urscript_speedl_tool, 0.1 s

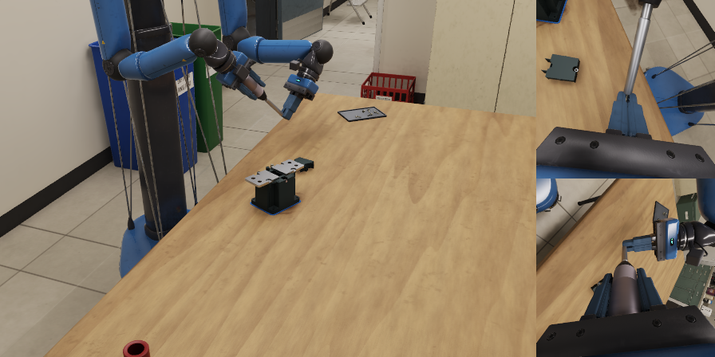R -43 524 1573, 60 71 37, 55 -70 46, 35. L 46 632 1649, -50 76 -41, -64 0 77, 4. Base. Camera 737, -1 46 89, 100 2 0

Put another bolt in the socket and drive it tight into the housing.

speedl(in_tool([0.005, -0.002, -0.005, 0.00, 0.00, 0.00]), a=5) # right
rq_move(183) # right
speedl(in_tool([-0.001, -0.002, 0.003, 0.00, 0.00, 0.00]), a=5) # left
rq_move(240) # left
set_base([0.000, 0.000, 0.00])
